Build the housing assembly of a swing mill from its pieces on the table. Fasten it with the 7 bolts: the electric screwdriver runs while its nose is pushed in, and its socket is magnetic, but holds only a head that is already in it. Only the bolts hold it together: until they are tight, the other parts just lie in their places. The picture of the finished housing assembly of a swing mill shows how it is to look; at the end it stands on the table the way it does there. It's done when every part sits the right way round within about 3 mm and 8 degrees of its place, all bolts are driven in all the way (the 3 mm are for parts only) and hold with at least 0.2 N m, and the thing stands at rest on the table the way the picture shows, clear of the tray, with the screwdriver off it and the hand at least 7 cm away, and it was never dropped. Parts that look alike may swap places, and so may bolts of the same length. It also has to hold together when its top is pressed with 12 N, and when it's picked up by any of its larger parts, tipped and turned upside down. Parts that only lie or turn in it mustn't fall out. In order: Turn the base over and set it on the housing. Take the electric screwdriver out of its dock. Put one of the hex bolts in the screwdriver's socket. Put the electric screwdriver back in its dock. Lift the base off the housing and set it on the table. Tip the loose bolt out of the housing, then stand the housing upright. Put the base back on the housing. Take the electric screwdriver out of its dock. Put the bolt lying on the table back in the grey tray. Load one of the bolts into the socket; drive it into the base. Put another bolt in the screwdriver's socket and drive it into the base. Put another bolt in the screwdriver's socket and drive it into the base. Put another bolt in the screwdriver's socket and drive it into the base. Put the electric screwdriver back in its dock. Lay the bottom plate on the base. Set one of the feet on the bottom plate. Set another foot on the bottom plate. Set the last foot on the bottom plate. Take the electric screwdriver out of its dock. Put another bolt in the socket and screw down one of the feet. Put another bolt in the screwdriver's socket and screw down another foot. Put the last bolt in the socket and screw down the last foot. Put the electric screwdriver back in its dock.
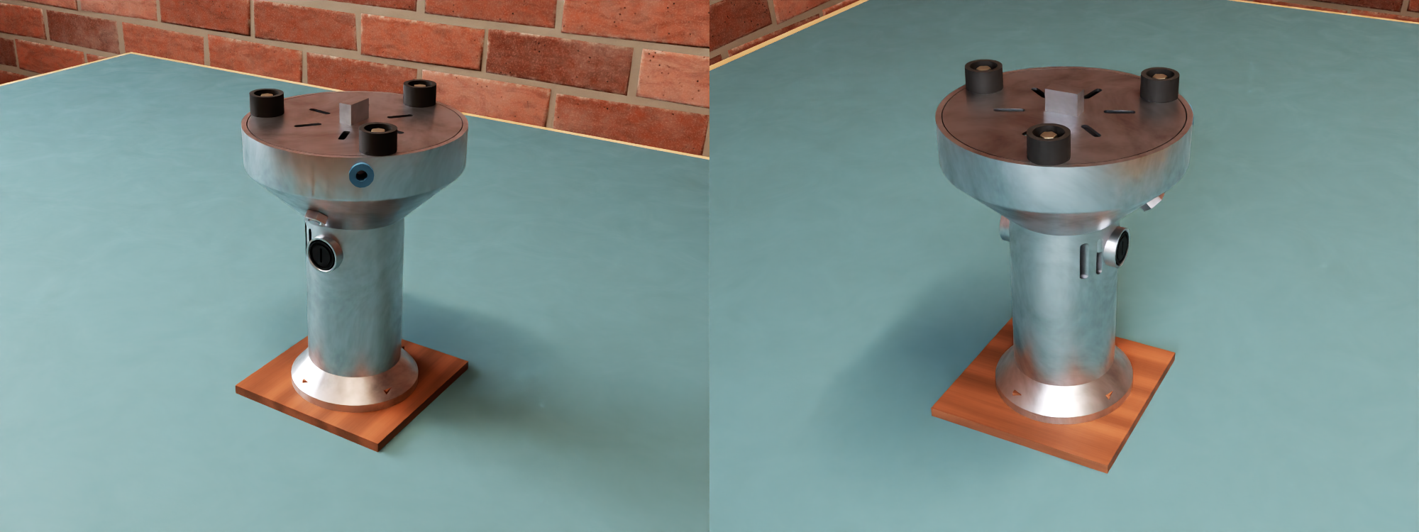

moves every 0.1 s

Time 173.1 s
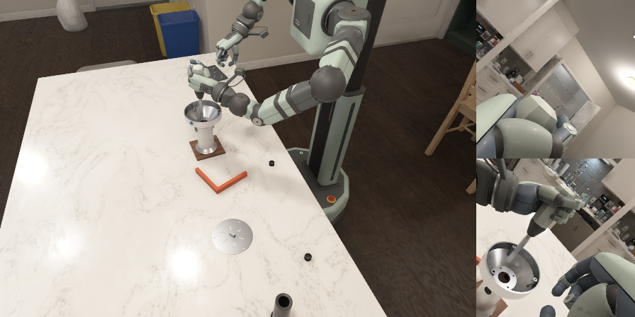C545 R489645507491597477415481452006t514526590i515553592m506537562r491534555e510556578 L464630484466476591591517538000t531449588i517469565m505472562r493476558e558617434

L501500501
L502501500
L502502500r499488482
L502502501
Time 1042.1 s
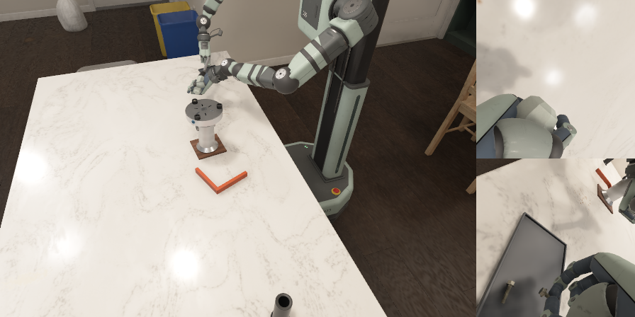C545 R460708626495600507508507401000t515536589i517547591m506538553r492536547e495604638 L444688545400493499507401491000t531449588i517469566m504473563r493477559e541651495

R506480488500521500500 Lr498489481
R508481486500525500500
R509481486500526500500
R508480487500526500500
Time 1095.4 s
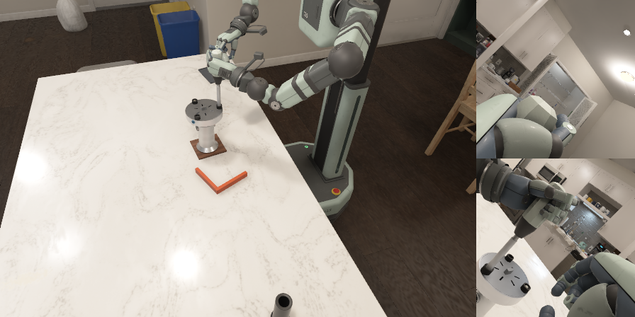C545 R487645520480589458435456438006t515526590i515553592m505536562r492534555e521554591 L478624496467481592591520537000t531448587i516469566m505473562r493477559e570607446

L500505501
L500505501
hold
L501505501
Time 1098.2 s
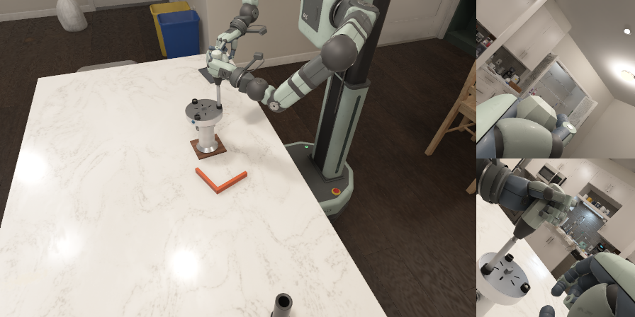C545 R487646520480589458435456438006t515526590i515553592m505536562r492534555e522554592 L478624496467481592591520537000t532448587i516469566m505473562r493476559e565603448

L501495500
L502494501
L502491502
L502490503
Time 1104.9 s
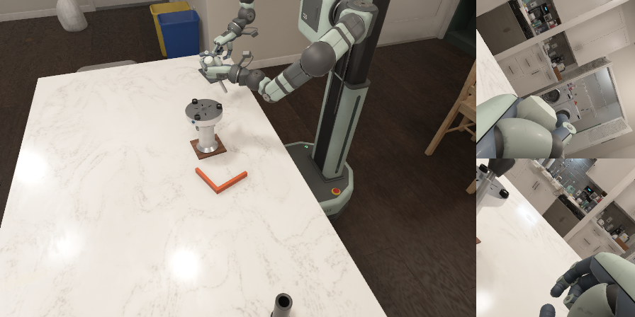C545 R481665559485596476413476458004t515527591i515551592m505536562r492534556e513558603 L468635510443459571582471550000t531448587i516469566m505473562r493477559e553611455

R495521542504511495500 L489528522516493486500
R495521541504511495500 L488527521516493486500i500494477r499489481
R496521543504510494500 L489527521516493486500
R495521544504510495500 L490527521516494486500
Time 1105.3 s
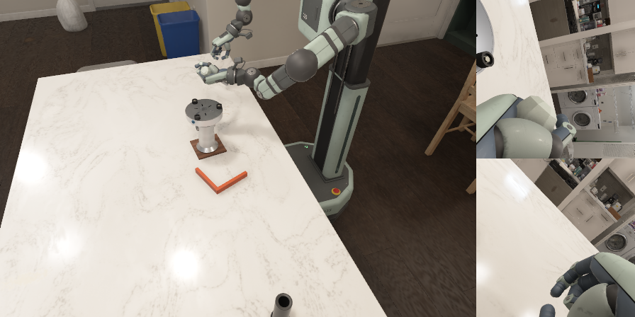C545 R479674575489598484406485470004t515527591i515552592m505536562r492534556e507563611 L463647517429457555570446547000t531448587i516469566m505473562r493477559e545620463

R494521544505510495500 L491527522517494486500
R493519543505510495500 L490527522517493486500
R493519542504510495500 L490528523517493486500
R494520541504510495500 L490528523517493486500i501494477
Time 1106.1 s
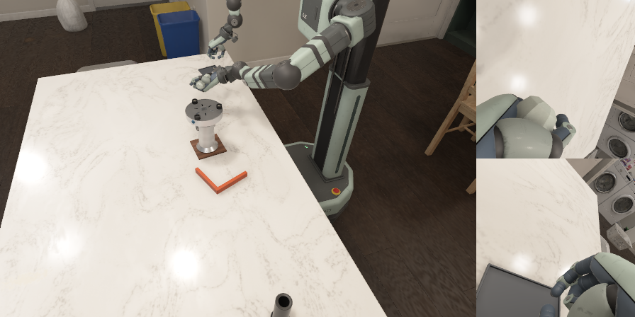C545 R472694616504600499400504501004t515527591i515552592m505536562r492534556e500575625 L451674536405472516530406515000t531448587i517469565m505473562r493477559e539637479

R493517540504509495500 L491524517514495488500
R495518534504508496500 L492520514513496489500
R497520525503507497500 L493516512511496490500
R499520513 L496512510509497492500
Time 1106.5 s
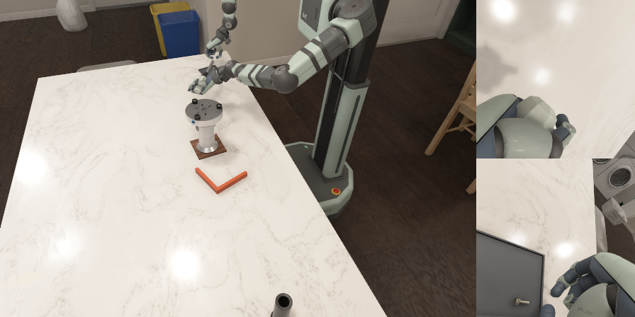C545 R469703631511599503402510514004t515527591i515552592m505536562r492534556e498582629 L446684542401486505514401498000t531448587i517469565m504473562r493477559e539646488

R501519504 L498509507507497494500
R502516499 L498506505506498495500
R501510498 L499504504505499496500
R501504499 L500501502i500494477
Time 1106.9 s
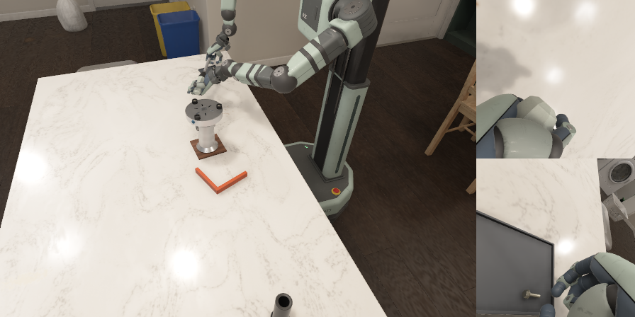C545 R469710632511599503402511515004t515527591i515552592m505536562r492534556e495590629 L445688545400493501507401489000t531448587i517469565m504473562r493477559e539649492

hold
R502499499
hold
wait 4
L501498500501500499500
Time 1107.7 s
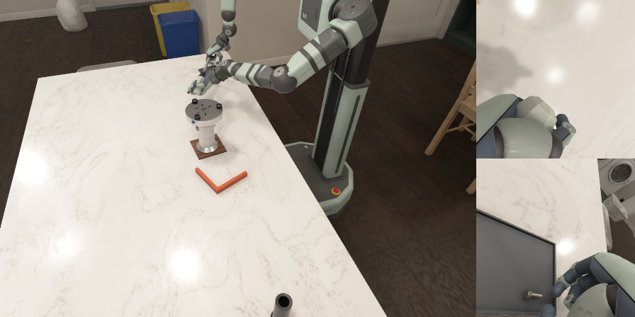C545 R469710632511599503402510515004t515527591i515552592m505536562r492534556e495590629 L444689545400493501507401489000t531448587i517469565m504473562r493477559e539649492

hold
hold
hold
Lm501488483
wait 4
Lm500488483
hold
hold
Lr498489482
hold
hold
Lr499489482
R500498498500497500500
R498497497501493500500
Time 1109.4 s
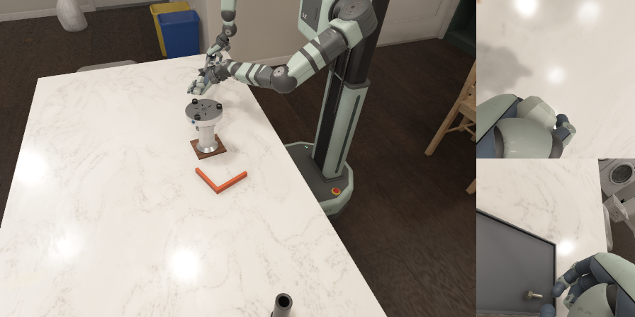C545 R469710632511599503401511513004t515527591i515552592m505536562r492534556e495590629 L444689545400493501507401488000t531448587i517469565m505473562r492477559e539649492

R497499498501493500500
R498502498500495500500
R500502498500497500500
Li499494477
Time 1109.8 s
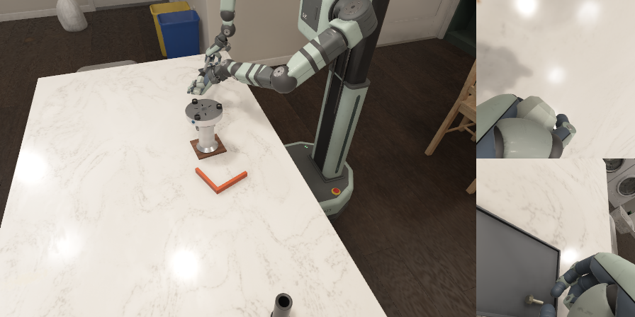C545 R468711631511599505401511505004t515527591i515552592m505536562r492534556e495591629 L444689545400493501507401488000t531448587i517469565m505473562r492477559e539649492

hold
Lr500489482
hold
Li500494477
Lt498489493
Lm500488483
hold
Lr499489482
hold
Li501494477
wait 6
Lt497489494
R500502499500498500500
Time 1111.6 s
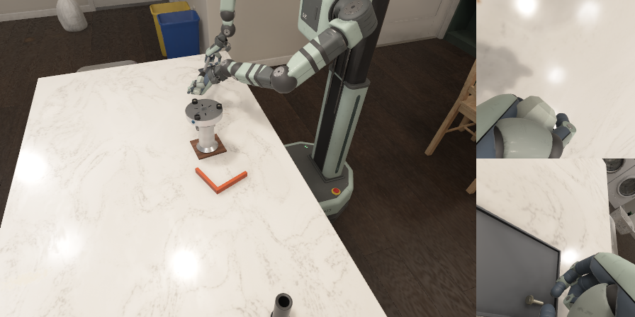C545 R468711631511599505401511505004t515527591i515552592m505536562r492534556e495591629 L444689545400493501507401488000t532448587i517469565m505473562r493477559e539649492

R499506499500497500500
R500508499500497500500 Li500494477
R501507498
R501506498
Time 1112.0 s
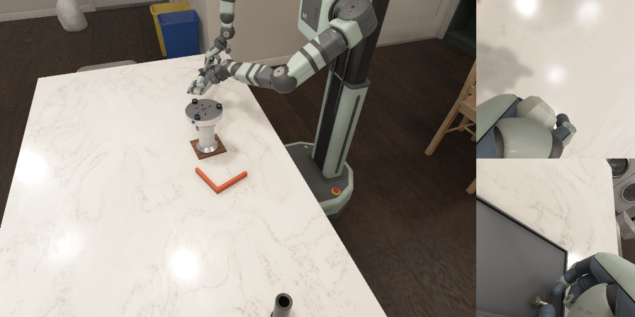C545 R467714631511599505401511501004t515527591i515552592m505536562r492534556e494594629 L444689545400493501506401488000t532448587i517469565m505473562r493477559e539649492

R502505499
hold
Lt496489493
R502500500i499500500
hold
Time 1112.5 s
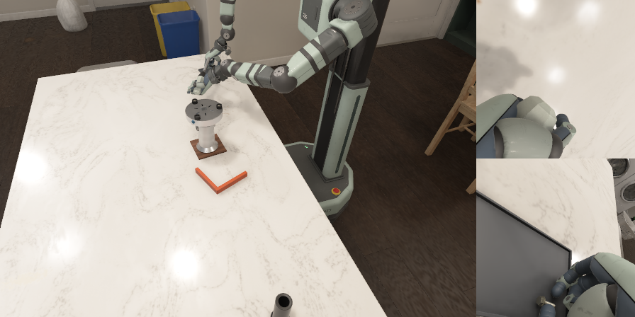C545 R467716630511599505401511501004t515527591i515551591m505536562r492534556e494595629 L444689545400493501507401488000t532448587i517469565m505473562r493477559e539649492

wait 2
R502500500 Lr498489482
Lm500488484
Li499494477
Ri500501501
Lr499489482
Rt500502500i500499501
R502501500t500502499i500499500
Rt500504498i500497499m500500498r500500498 Li500494477
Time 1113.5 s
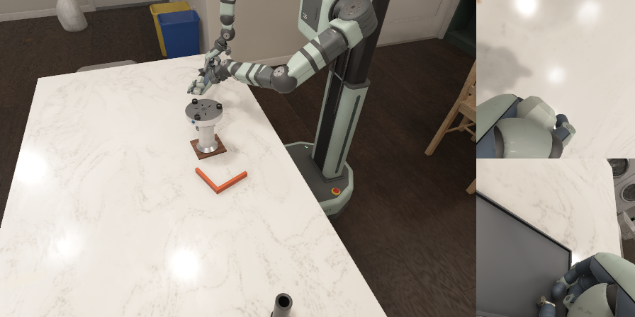C545 R467716630510599505401510501003t515528591i515551591m505536562r492534556e494595629 L444689545400493501507401488000t531448587i516469565m504473562r492477559e539649492

R502500500t500506497i501494498m500500497
Ri501495498r500500497 Lr500489482
Rt501504498i501496498m500500497
R501500500t500503499i500497499m500500497r500500498 Li501494477m500488483
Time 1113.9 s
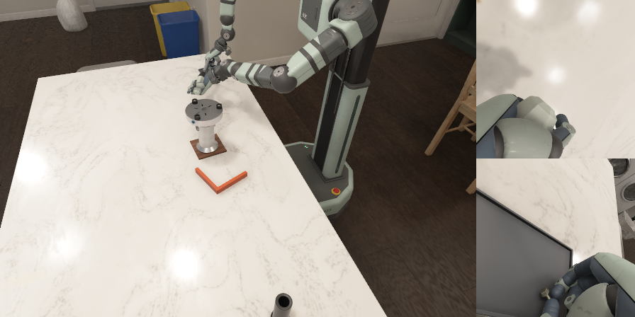C545 R467716631511599505401511501000t515533588i516546590m505536560r492534553e494596629 L444689545400493501507401488000t531448587i516469565m504473562r493477559e539649492

Rr500500498
R501500499t500504499m500500497r500500498
Ri501497499r500500498
Rt501505498m500500497r500500498
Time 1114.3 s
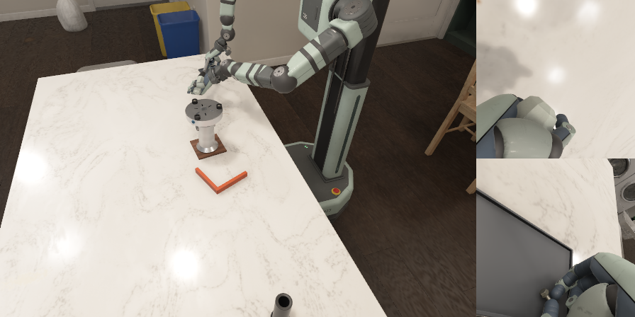C545 R467716631511599505401511501000t515533589i516546590m505536556r492534551e494596629 L444689545400493501507401488000t531448587i517469565m504473562r493477559e539649492

Ri501496499r500500498 Lt498489494
Rm500501498r500501498
Lm501489483
R502501499r500501499
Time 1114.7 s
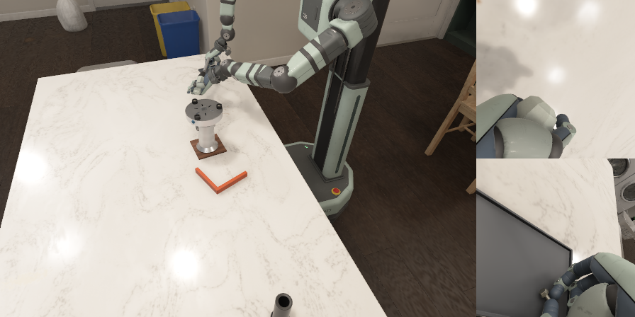C545 R467716631511599505401511501000t515533589i516546590m505537553r492535548e494596629 L444689545400493501507401488000t532448588i517469565m504473562r493477559e539649492

Rm500501499r500501499
hold
Rr500501499 Li500494477r499489482
Lt497489492
Re499503495
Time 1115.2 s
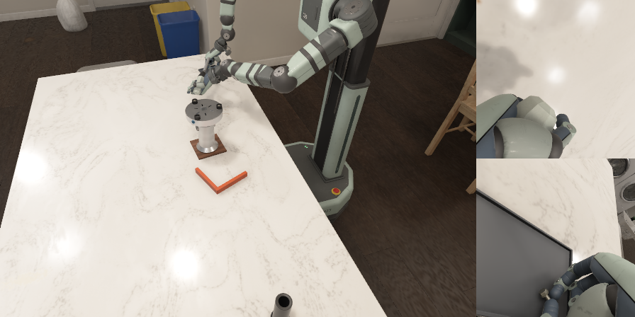C545 R467716631511599505401510501000t515533589i516546590m505538552r492536547e494596629 L444689545400493501507401488000t532448587i517469565m505473562r493477559e539649492

hold
Ri500497499
R502499499500504501500
R502497499500509502500
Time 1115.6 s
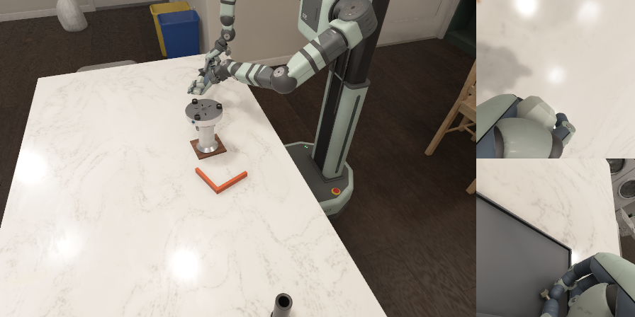C545 R467716630510599505401510505000t515533589i516546590m505538552r492536547e494596628 L444689545400493501507401488000t531447586i517469565m505473562r493477559e539649492

R501498499501513503500t501506498i500496499 Lt497490494
R501498499502516503500 Lm500489482
R501498499502517503500i501495498
R501499499501517503500t501506497i501494497 L502499499
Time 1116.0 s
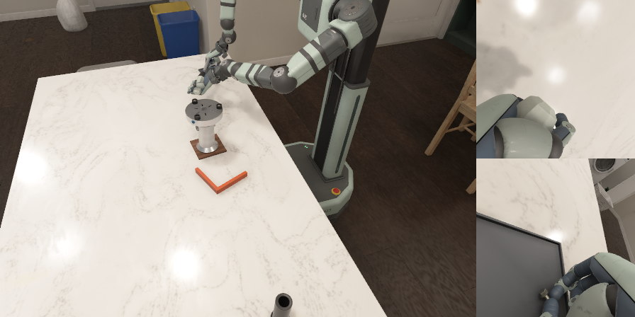C545 R467715630507600505404506526000t515534590i516546592m505538552r492536547e493596625 L444689545400493501507401488000t531447586i517469565m505473562r493477559e539649492

R501499499501517504500
R501499499502517504500 Li499494477
R501499499502517503500 Lr498489483
R501499499501517503500
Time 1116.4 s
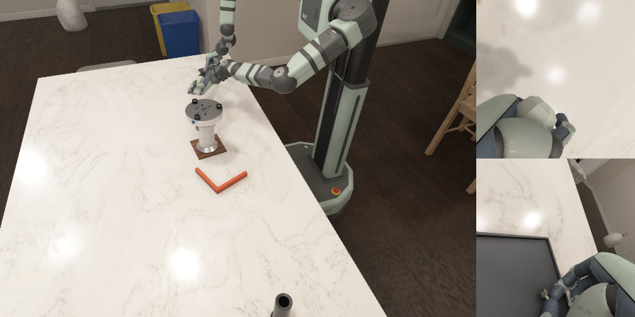C545 R467715630503600505415500553000t515534590i516546592m505538552r492536547e493600621 L444689545400493501507401488000t531447586i516469565m505473562r492477559e539649492

R501501499501514503500
R502503499501510502500t501505497i501495497
R502502499501506501500t500502499i500498499 Li500494477
Rt500499500i500501500
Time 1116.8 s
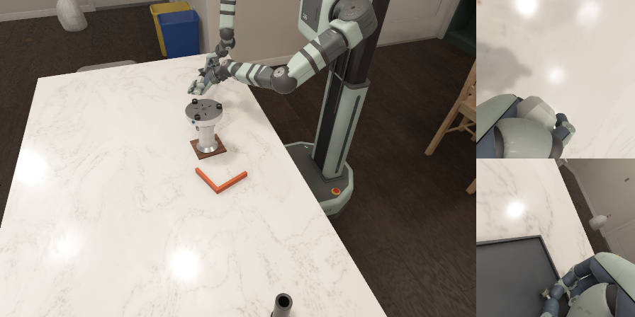C545 R467716630501600507423496564000t515534589i516546591m505538552r492536547e492603618 L445689545400493501507401488000t531447586i516469565m505473562r492477559e539649492

R501502500500500500500 Lr499489482
Rt500498500i500501500
Ri499502501
Rt500497500i499504501 Lr500489482
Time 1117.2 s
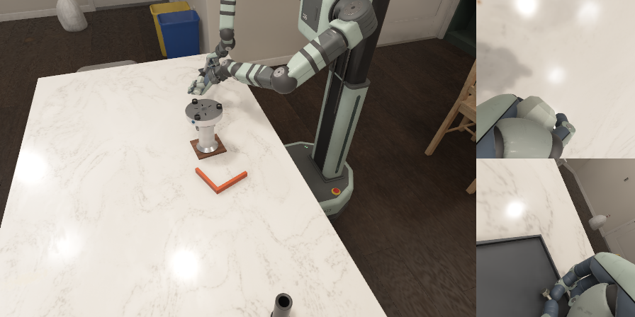C545 R467716630501600506423496564000t514532589i516546590m505538552r492536547e492603618 L445689545400493501507401488000t531447586i516469565m505473562r492477559e539649492

Rt500493501i499508501m500500502r500499502 Li501494477
Rt500492501i498509501m500500505r500498505
Rt500492502i498508502m500500506r500498506
R502500500t500494502i499506502m500500505r500499505
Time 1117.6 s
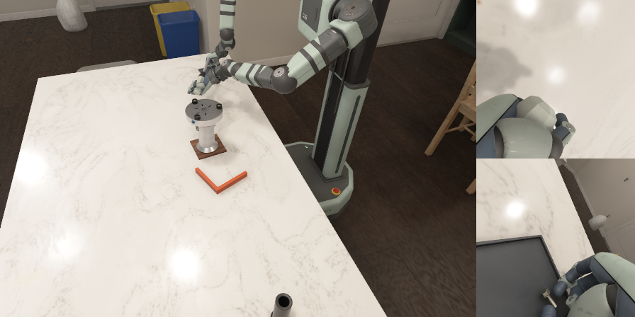C545 R467716630501600507423496564008t514525590i515554591m505538557r492534552e492603618 L445689545400493501507401488000t531447586i517469565m505473562r493477559e539649492

Ri499503502m500499506r500500504
Rt501500500i500499500
Rt500503499i500496499m500499501r500500501 Lm500488483
Rt500506498i501493498m500500497r500500498
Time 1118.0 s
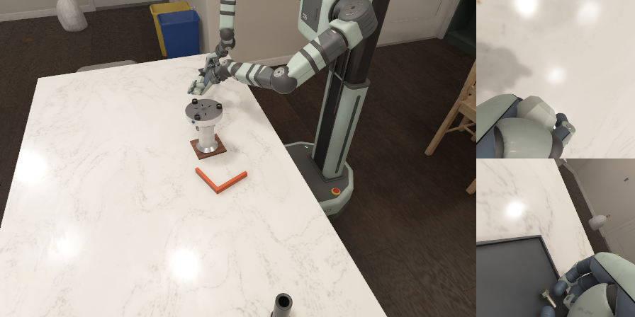C545 R467716630501600506423496564008t515525590i515554591m505537562r492534555e492603618 L444689545400493501507401488000t531447586i517469565m505473562r493477559e539649492

Rt500506498i501494498m500500497
Rm500500497
Rt500503500i500498500m500500497r500500498 Li500494477r499489482
Rt500496502i499505502m500499503r500500503
Ri499506503m500500505
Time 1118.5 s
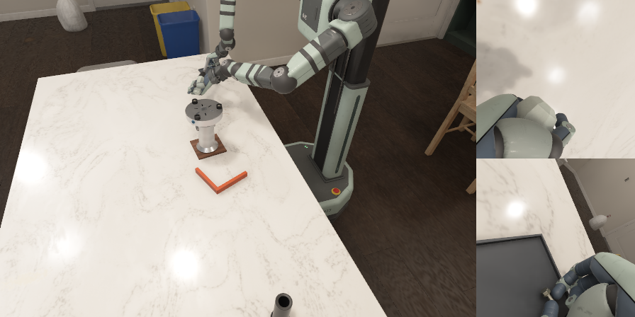C545 R467716630501600506423497564000t515531588i516548589m505536557r492534552e492603618 L444689545400493501507401488000t531447586i517469565m505473562r493477559e539649492

Rt500495502i499507503
Rt500496502i499505503m500500502r500500501
Rt500497502m500500501
Rt500497502
R501500499i499504502
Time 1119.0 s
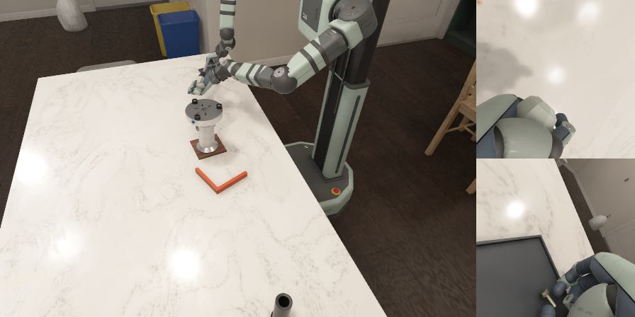C545 R467716630501600506423496564006t515526590i515553592m505536563r492534555e492603618 L445689545400493501507401488000t531447586i517469565m505473562r493477559e539649492

R500500499
R500500500
hold
Ri499501501
Ri500501501
Ri500500501
R501498500
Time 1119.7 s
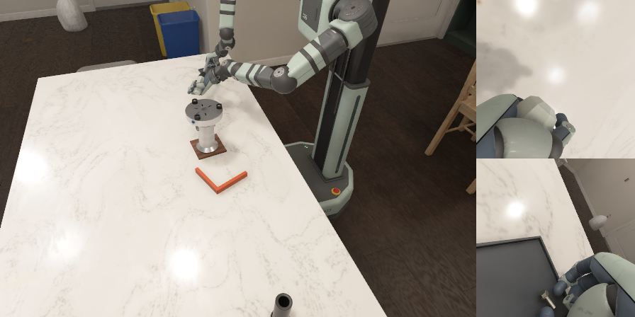C545 R467716630501600506423497564008t514525591i515555592m505536563r492534555e492602618 L445689545400493501507401488000t531447586i517469565m505473562r493477559e539649492

Rt500501500 Li499494477
R501501500i500499499
Rt500502499i500498499
hold
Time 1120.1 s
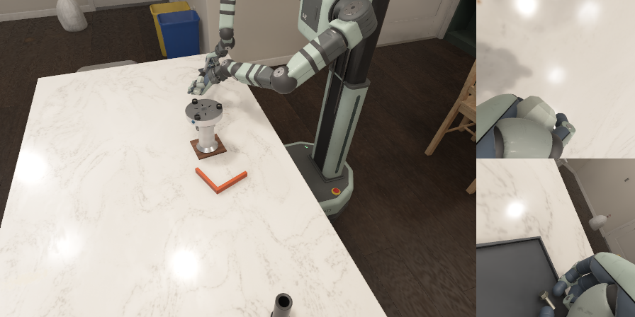C545 R467716630501600506423497564008t514525591i515554592m505536563r492534555e492602618 L444689545400493501507401488000t531447586i516469565m505473562r493477559e539649492

R501498500
Li500494477r498489482
R501500500
R502499499
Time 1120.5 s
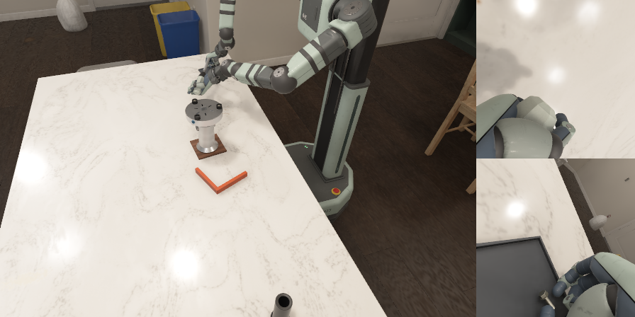C545 R467716630501600506423497564006t515526591i515553592m505536563r492534555e492602619 L444689545400493501507401488000t531447586i516469565m504473562r492477559e539649492

R502497499 Lr499489482
hold
R501498500
R501498500 Li501494477
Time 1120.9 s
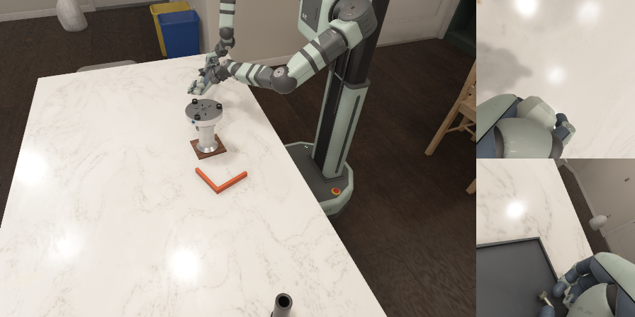C545 R467715630501600506423497564006t515526591i515553592m505536563r492534555e492602619 L444689545400493501507401488000t531447586i516469565m504473562r492477559e539649492

R501498500
R501498500
R501497499
Lr500489482
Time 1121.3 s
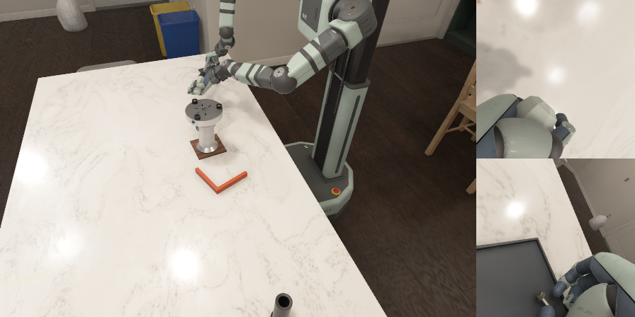C545 R467715630501600506423497564006t515526591i515553592m505536563r492534555e492601619 L444689545400493501507401488000t531447586i517469565m504473562r492477559e539649492

hold
R501498500
R501497500
hold
hold
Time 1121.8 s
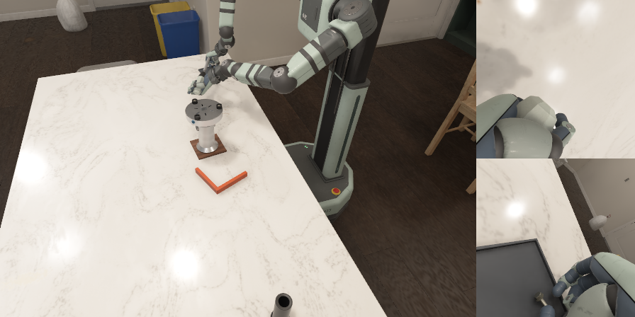C545 R467714630501600506423497564006t515526591i515553592m505536563r492534555e492601619 L444689545400493501507401488000t531447586i517469565m505473562r493477559e539649492

R502498499 Lr499489482
R501497499 Li500494477
hold
R501498500
